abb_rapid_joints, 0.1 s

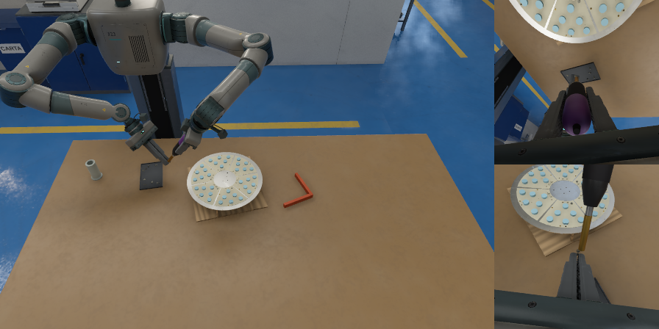R joints 91 12 -114 112 41 -40 -116, 552 164 105, 31 59 -75, 89 -46 1, 2. L joints 102 49 -108 86 133 -79 -67, 600 248 235, -26 -50 -83, 97 -17 -20, 35. Torso joints 686. Base. Camera 1496 468 1109, -67 2 -74, 3 100 0
T_ROB_R: MoveAbsJ [91.0,11.8,-114.4,111.6,40.5,-40.3,-116.1], vmax, fine, tool0;
T_ROB_R: g_MoveTo 2.0;
T_ROB_L: MoveAbsJ [102.2,48.9,-108.0,86.3,132.7,-78.6,-66.9], vmax, fine, tool0;
T_ROB_L: g_MoveTo 35.2;
Set_torso [686.5];
Set_base [0.0,0.0,0.0];

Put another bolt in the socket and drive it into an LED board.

T_ROB_R: MoveAbsJ [90.9,11.8,-114.4,111.8,40.2,-40.5,-116.0], vmax, fine, tool0;
T_ROB_R: g_MoveTo 3.2;
T_ROB_L: MoveAbsJ [102.2,48.9,-107.9,86.3,132.8,-78.7,-66.9], vmax, fine, tool0;
T_ROB_L: g_MoveTo 0.0;
Set_base [0.0,0.1,0.0];
